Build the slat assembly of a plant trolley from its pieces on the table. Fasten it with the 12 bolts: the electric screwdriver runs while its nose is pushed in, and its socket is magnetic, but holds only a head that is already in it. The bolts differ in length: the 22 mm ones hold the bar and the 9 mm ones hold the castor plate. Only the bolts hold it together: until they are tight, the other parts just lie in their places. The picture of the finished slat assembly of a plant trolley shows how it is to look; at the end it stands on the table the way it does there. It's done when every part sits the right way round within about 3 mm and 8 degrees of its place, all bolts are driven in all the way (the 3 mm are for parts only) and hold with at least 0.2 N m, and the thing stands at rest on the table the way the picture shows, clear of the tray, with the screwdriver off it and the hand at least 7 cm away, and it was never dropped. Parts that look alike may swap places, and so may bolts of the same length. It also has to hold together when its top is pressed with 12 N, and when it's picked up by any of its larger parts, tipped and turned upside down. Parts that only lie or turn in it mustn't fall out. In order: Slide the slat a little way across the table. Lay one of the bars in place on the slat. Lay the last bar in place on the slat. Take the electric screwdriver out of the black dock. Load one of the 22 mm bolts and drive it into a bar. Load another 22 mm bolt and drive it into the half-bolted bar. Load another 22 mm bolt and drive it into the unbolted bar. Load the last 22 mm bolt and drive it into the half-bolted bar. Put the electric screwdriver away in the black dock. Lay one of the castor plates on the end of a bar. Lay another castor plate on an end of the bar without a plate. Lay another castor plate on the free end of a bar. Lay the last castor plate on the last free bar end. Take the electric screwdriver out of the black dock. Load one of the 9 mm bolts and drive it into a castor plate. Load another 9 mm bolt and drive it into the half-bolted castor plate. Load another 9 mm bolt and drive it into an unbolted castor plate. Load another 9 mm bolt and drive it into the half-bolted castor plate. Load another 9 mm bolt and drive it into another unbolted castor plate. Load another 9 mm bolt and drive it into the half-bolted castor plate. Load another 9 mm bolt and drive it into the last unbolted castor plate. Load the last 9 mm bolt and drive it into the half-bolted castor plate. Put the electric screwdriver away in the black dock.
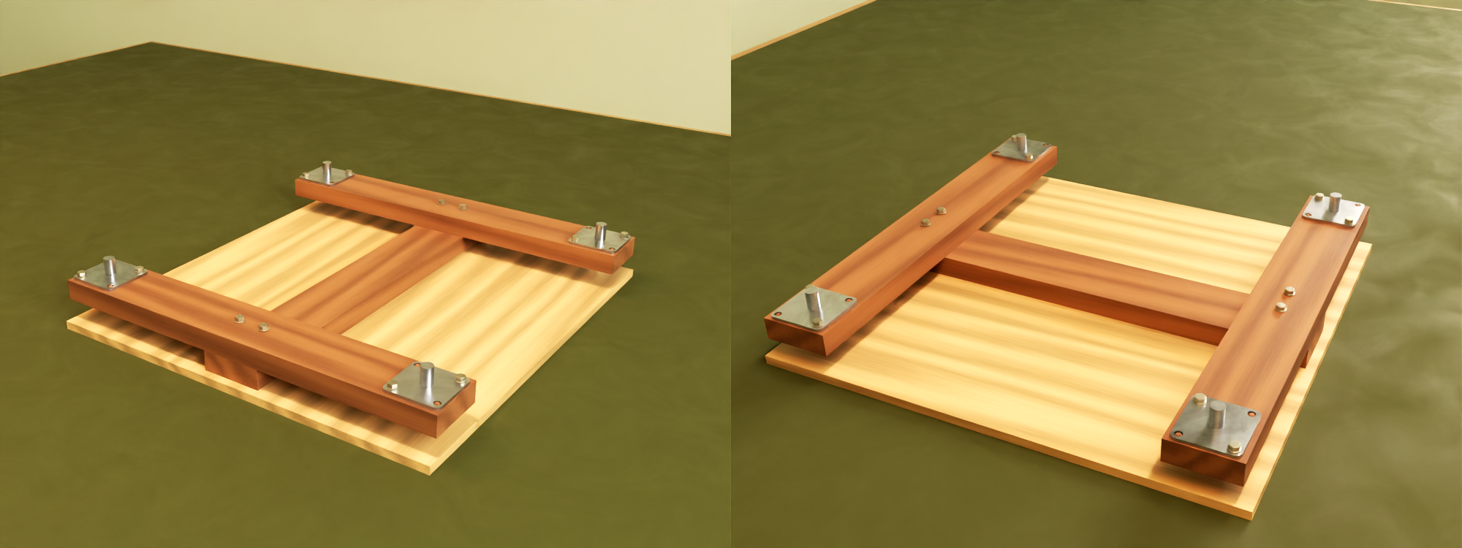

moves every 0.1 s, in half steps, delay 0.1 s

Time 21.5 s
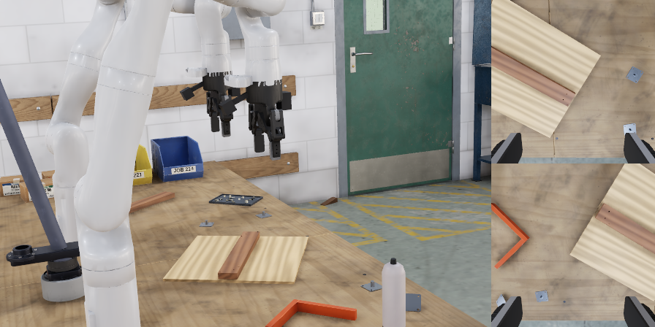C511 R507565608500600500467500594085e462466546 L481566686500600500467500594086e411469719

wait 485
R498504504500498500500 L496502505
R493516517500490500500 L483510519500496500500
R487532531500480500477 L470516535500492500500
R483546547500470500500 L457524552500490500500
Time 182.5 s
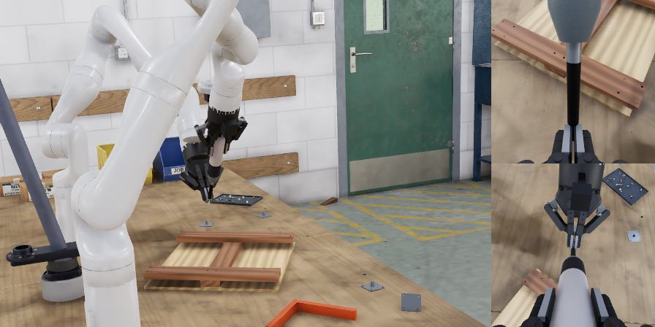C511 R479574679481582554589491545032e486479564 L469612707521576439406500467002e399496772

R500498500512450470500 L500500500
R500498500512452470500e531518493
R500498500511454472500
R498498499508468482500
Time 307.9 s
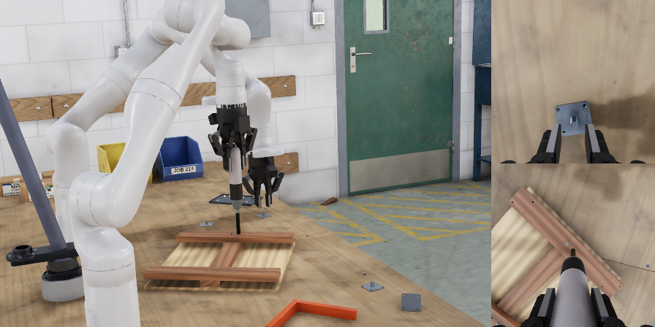C511 R489584675499600501583500556032e475490598 L508628742500600499406500467022e447498740

hold
hold
hold
hold
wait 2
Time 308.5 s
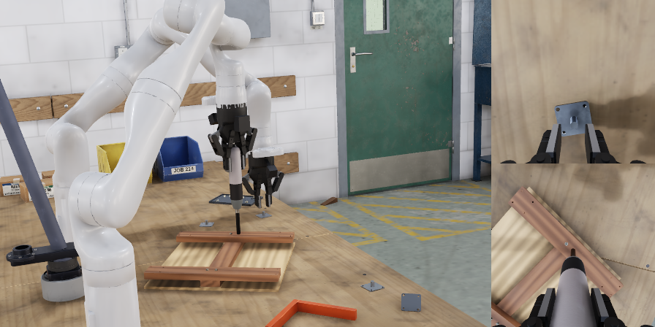C511 R489584675499600501583500556032e475490598 L508628742500600499406500467022e447498740

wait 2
R501510498
R502502501
R502498501500498500500
R500498500500492500500
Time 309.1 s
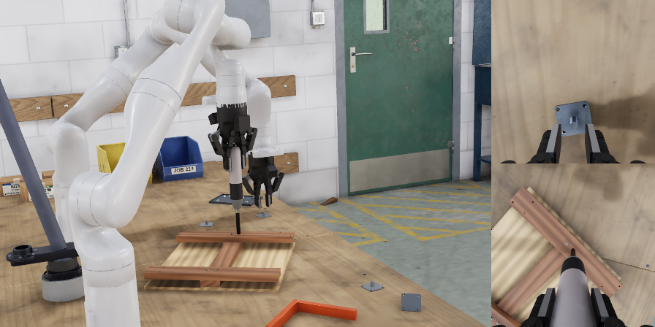C511 R490583675498600501583501556032e475490598 L508628742500600499406500467022e447498740

R500498500500490500500
R500496500500494500500
R500494500500496500500
R500490500
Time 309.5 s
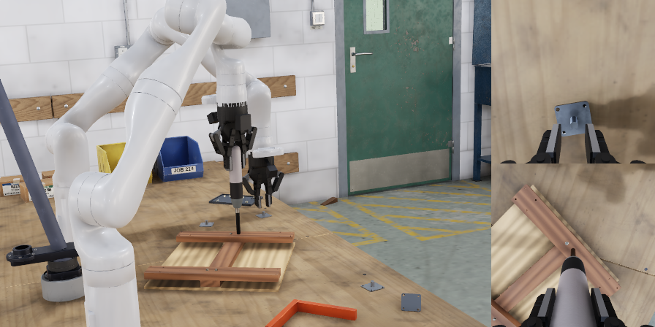C511 R490583675498600501580501561032e476490598 L508628742500600499406500467022e447498740

R500488500
R500482500
R499476502
R498464499
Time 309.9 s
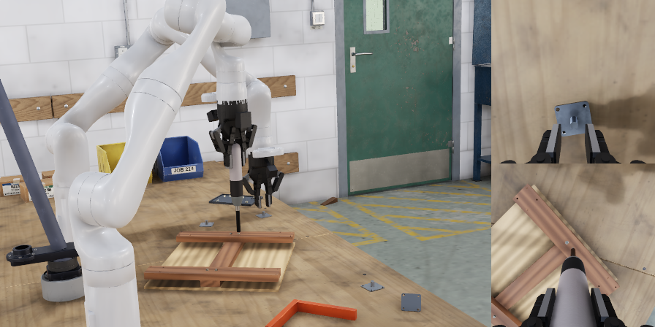C511 R490581675499600501579501561032e475490598 L508628742500600499406500467022e447498740

R501446492
R507430477
R515434454500502500500
R523456429
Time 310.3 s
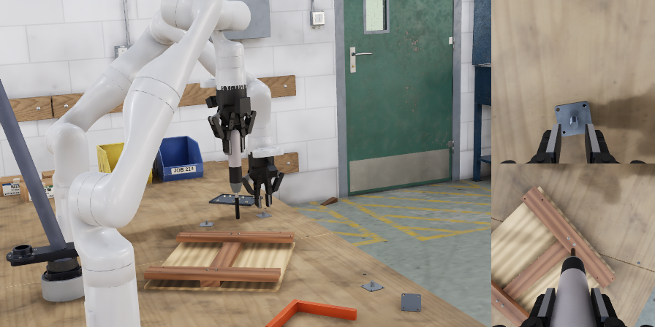C511 R490569672499600501579500561032e474485592 L508628742500600499406500467022e447498740

R525478413500502500500
R525492407
R525492407500502500500
R526494405
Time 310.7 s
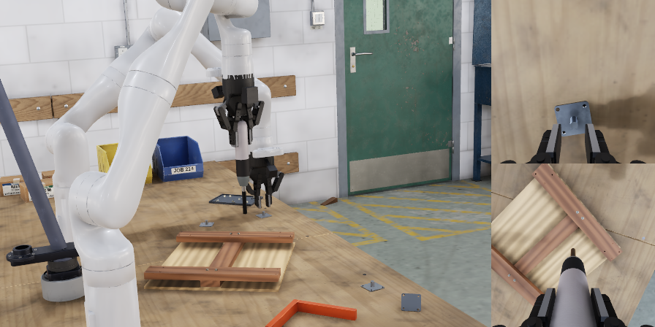C511 R495565656499600501580500560032e473478579 L508628742500600499406500467022e447498740

R526494405498504499500
R528494406
R527494407
R530494406497502501500
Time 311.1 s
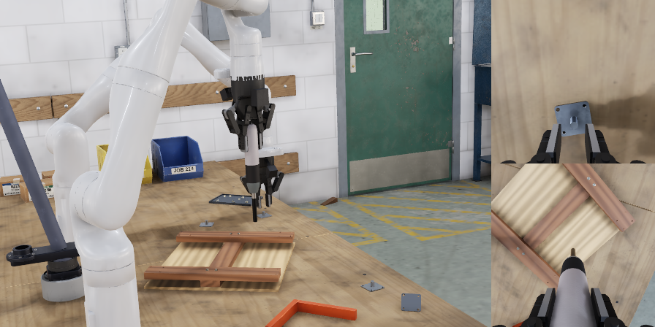C511 R502564633499600501581500558032e467469560 L508628742500600499406500467022e447498740

R527494407
R528496406500502500500
R528496406500502500500
R528494406
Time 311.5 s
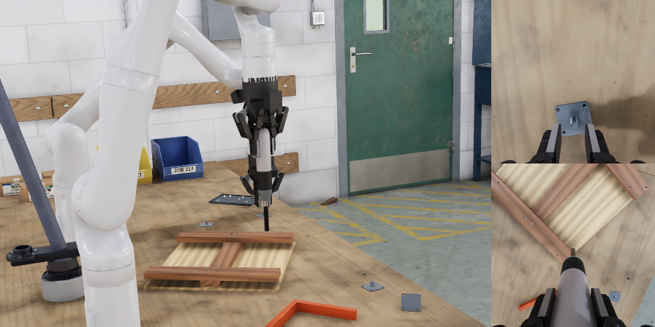C511 R508564613499600501582500557032e460466549 L508628742500600499406500467022e447498740

R525494407497504501500
R525494407
R527494407
R527494407500502500500
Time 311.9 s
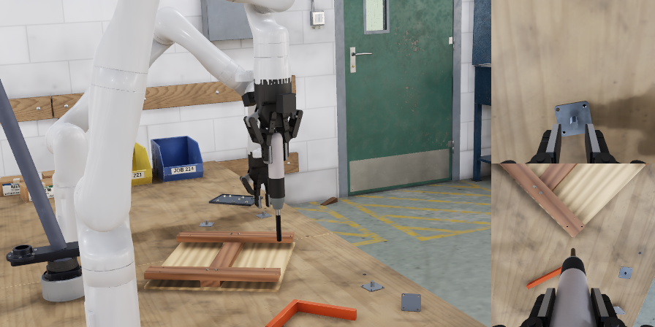C511 R513563595499600501583501556032e455464544 L508628742500600499406500467022e447498740

R525496407
R526496405498504499500
R526494405
R526496405
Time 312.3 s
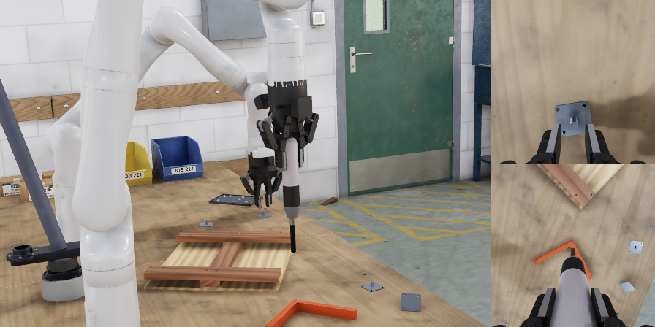C511 R518562575499600501584500555032e450463540 L508628742500600499406500467022e447498740

R528494406500502500500
R528496406
R528496406498502499500
R527496407498504499500
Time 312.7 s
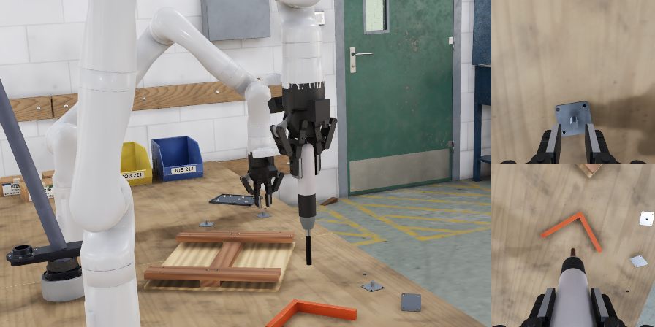C511 R525562551499600501584500554032e450463537 L508628742500600499406500467022e447498740

R529492408
R528494406
R527494407498502499500
R527494407
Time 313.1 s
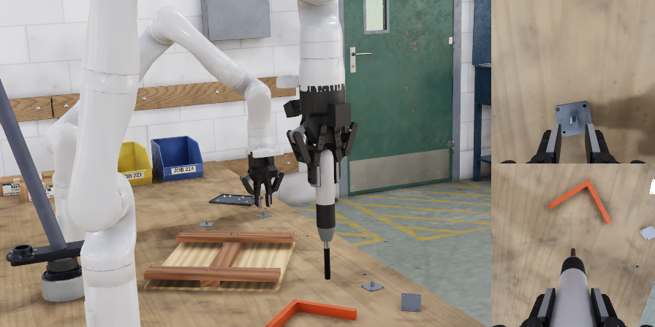C511 R530561534499600501585500552032e453464534 L508628742500600499406500467022e447498740

R527496407500502500500
R528496406500504500500
R527496407
R527494409498502499500
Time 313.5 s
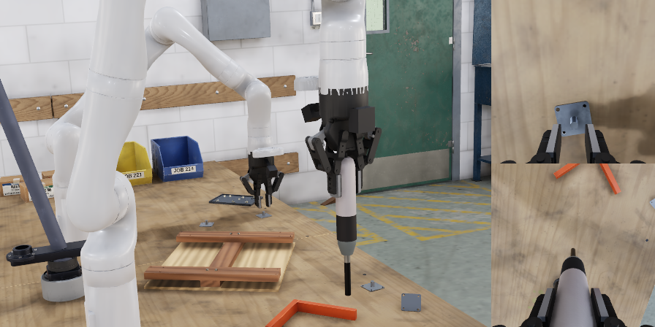C511 R537560511499600501586500551032e462467527 L508628742500600499406500467022e447498740

R525496407
R525496407498502499500
R525500407
R525506413500502500500
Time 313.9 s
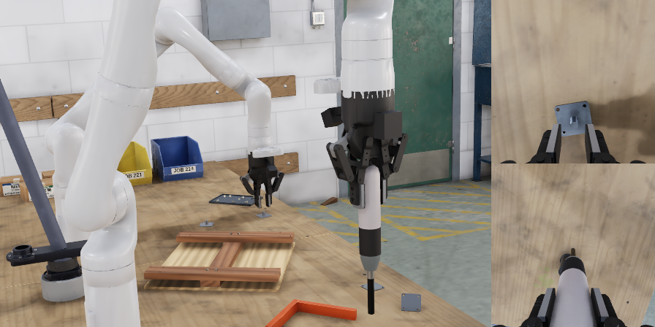C511 R542560493499600500587501550032e469470521 L508628742500600500406500467022e447498740

R521514429
R510528459
R505530487
R500518500
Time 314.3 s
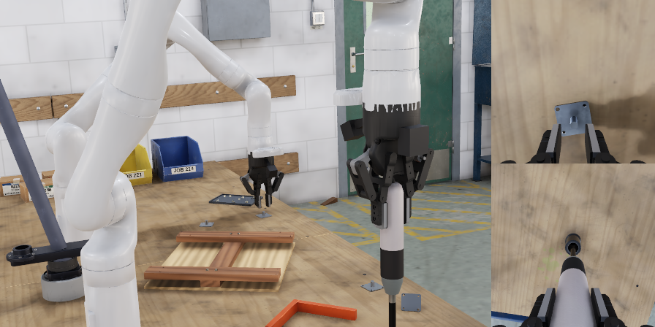C511 R546564478499600501587501549032e476475513 L508628742500600500406500467022e447498740

hold
R500494500
hold
hold
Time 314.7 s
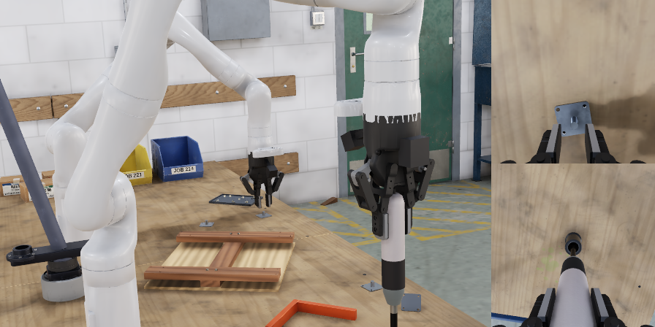C511 R546566478499600500587501549032e476475513 L508628742500600499406500467022e447498740

hold
hold
hold
R500498500
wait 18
R500500500 L500502500
R500516500 L500512500
R500532500 L498522499
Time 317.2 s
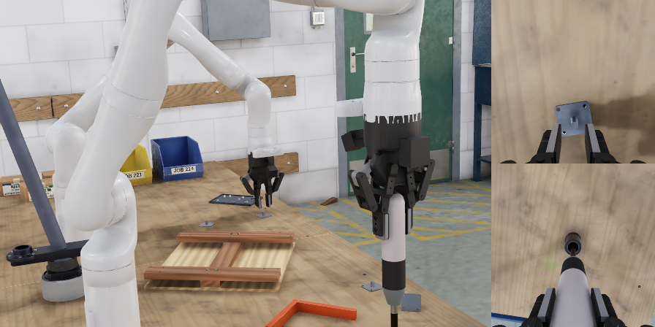C511 R546566478499600500587500549032e476475513 L508628742500600500406500467022e447498740

R498546499 L498528499
R500548500 L500524500500502500478
R500550500 L499514502
R500550500
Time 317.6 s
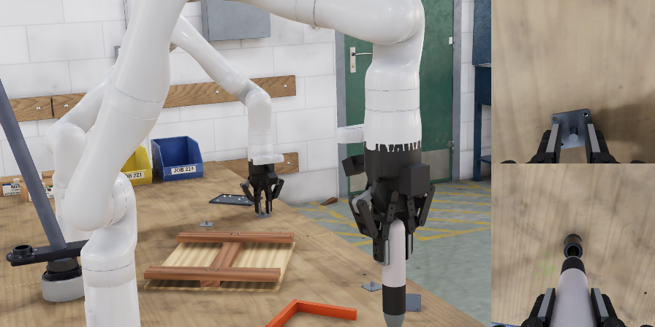C511 R546578478499600500587501549032e478476511 L508634742500600499405500468021e449501741

R500548500 L500500500
R500548500 L500500500
R499542502
R499534502
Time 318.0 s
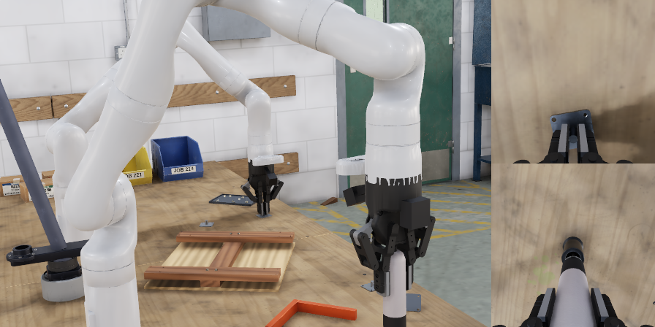C511 R546589478499600500587501549032e481478510 L508634742500600499405500468007e449501741

R500516500
hold
hold
hold
hold
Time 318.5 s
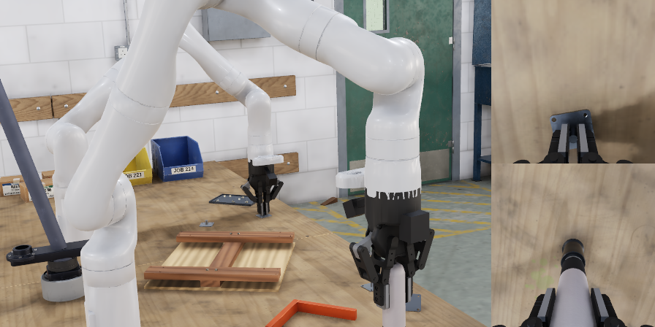C511 R546591478499600500587500549032e481479509 L508634742500600499405500468007e449501741

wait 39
R500502500500500500526 L500494500
L501474498500498500500
L503452493500492500500
L506440474500476500500
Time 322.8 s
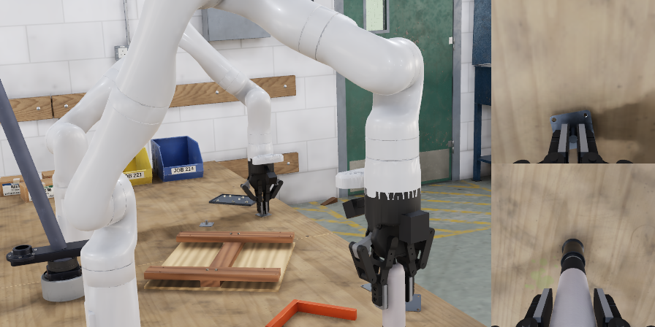C511 R546591478499600500587500549059e481479509 L508630742500600499406500467007e447498740

R500498500 L505448457500460500500e495466444
R500488500 L508466449502454501500
R502478501 L507482451502452501500
R502464501 L508492449500452500500
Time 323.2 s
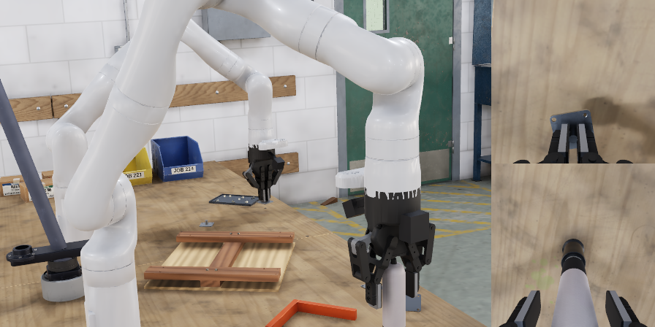C511 R546590478499600500587500549058e481478509 L509621735500600500417500444007e446493731

R499454502 L509492447500452500500
R500444500 L509496447500452500500
R498442499 L511494448500452500500
R496458509502502501500 L511494448500452500500
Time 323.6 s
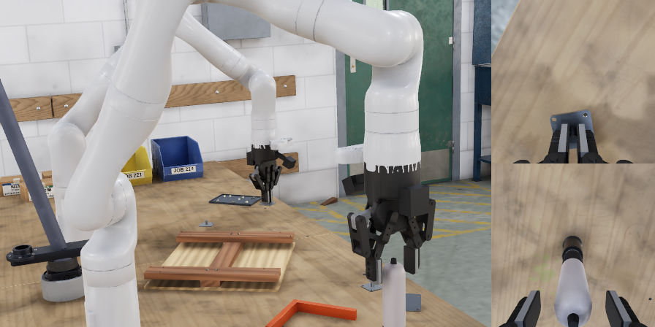C511 R546579478500600500587500549058e477476511 L511620722500600500446500416007e449490718

R493488527500506500500 L508494449500452500500
R489516547499508502500 L506494448500452500500
R486522566500510500500 L508494449500452500500
R483524573500512500500 L509494447502452501500
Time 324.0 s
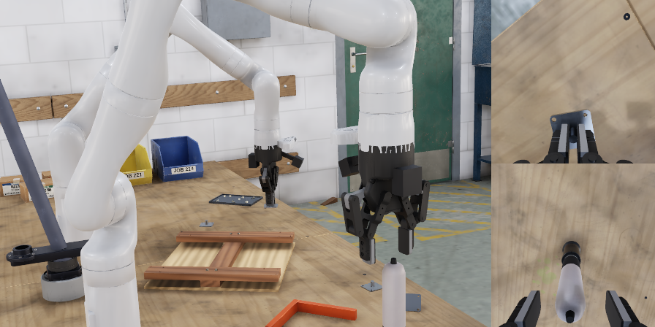C511 R544577484499600500589500546058e476474514 L513618713500600500476500403007e450490710

R481528579500512500500 L508494449502452501500
R481526579500512500500 L507494447500452500500
R482524579500512500500 L508496449501452498500
R482524581500512500500 L509496447501452498500
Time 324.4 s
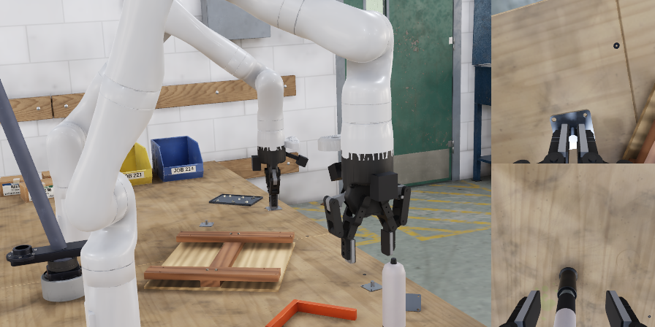C511 R540583502500600500593500536058e471470523 L514617700500600500517500401007e451490697

R483526584500512500500 L509496447500450500500e503506434
R486526587500514500500 L508494445500448500500e502510416
R489528589500514500500 L508494443500446500500e500512411
R495528591500514500500 L510494444502446501500e497516412
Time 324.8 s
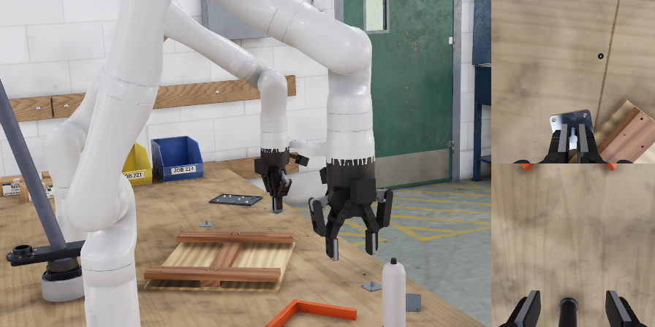C511 R537588518499600500596501528058e470469529 L516616690500600500549500413007e452490686

R499532591500514500500 L510494444502448501500e499522413
R502532590500514500464 L509496441500448500500e495526412
R507530587501514498500 L508500445500450500500e497528419
R512528587503514499500 L508506449500452500500
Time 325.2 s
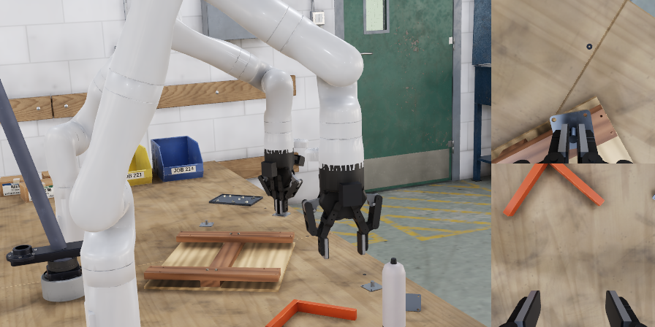C511 R537595537499600500599501517058e472469535 L518615678500600500579500439007e451495667

R517528585502514501500 L507518462500464500500
R524530583500514500500 L504534480500482500500
R528532585500514500500e542522550 L500528494500492500500
R532532585500514500500 L499512497
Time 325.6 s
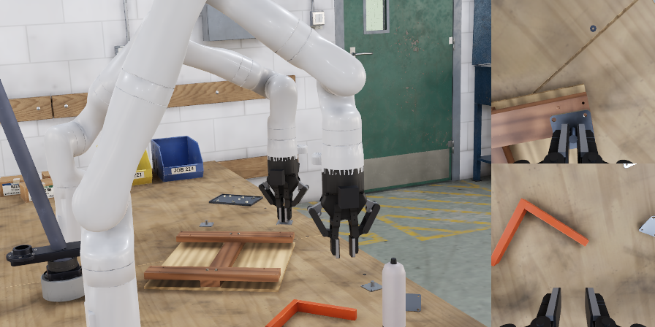C511 R541601556499600500600501506022e480473543 L519619670500600501592501462007e452500658

R537528582501514498500
R541528580501514498500
R543528580501512498500
R542530582500512500500
